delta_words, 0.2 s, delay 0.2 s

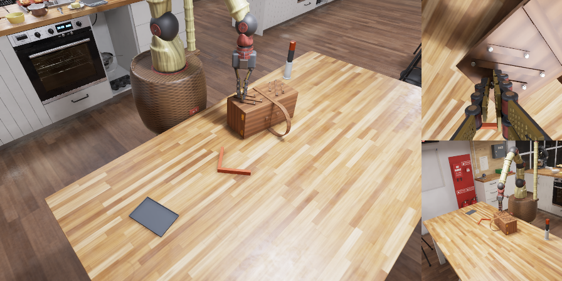R 116 636 998, -2 100 -10, 99 1 -12, 6. Base. Camera 1587, -2 67 74, 100 2 0

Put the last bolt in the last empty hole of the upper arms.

R down 4 close 6
